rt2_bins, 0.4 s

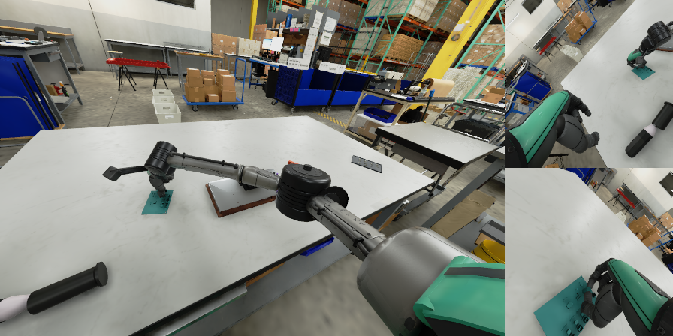R 687 -5 6, 0 0 -100, 99 13 0, 0, tips 18 34 107, 19 55 108, 6 45 63, -10 43 56, -22 42 50. L 504 324 287, 0 0 -100, -96 27 0, 21, tips 15 -22 124, 15 -72 126, 6 -44 74, -10 -41 66, -22 -39 59. Base. Head -28 22. Camera 197 -44 439, 69 -44 -58, -46 -88 12

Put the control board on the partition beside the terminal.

0 124 120 162 128 128 96 255 128 128 128 128 128 128 128 128 128 128 128 128 128 128 128 128 128 128 128 128 128 201 128 128 128 128 128 128 128 128 128 128 128 128 128 128 128 128 128 128 128 128
